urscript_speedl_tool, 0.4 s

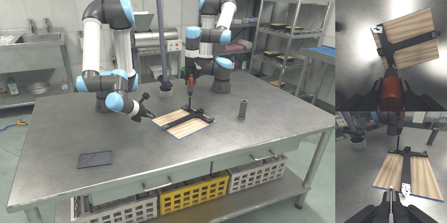R -85 605 1075, 52 59 62, 77 0 -64, 2. L 134 494 1277, 0 100 0, -94 0 -35, 35. Camera 700, 0 48 88, 100 0 0

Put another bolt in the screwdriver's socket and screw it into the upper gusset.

speedl(in_tool([0.000, 0.000, 0.000, 0.00, 0.00, 0.00]), a=5) # right
rq_move(255) # right
speedl(in_tool([0.000, 0.000, 0.000, 0.00, 0.00, 0.00]), a=5) # left
rq_move(254) # left
